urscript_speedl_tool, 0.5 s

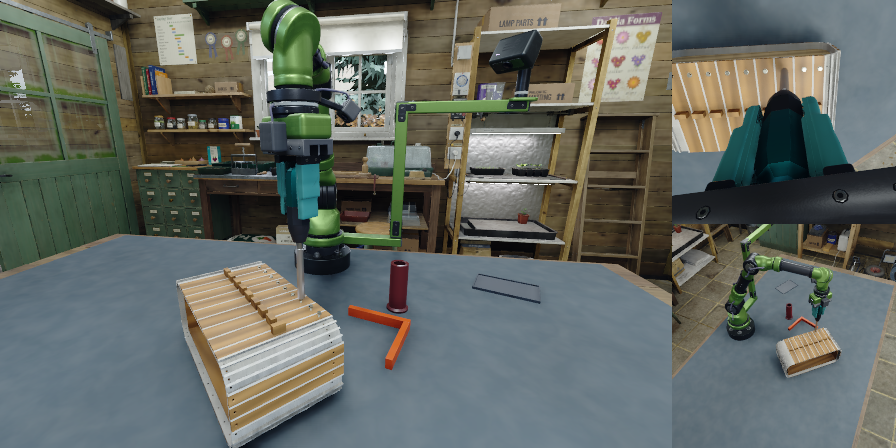R -52 91 430, 1 100 1, 69 0 -73, 31. Camera 366, 0 26 97, 100 0 0

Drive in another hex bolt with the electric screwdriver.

speedl(in_tool([0.000, 0.001, 0.007, 0.00, 0.00, 0.00]), a=5)
rq_move(254)
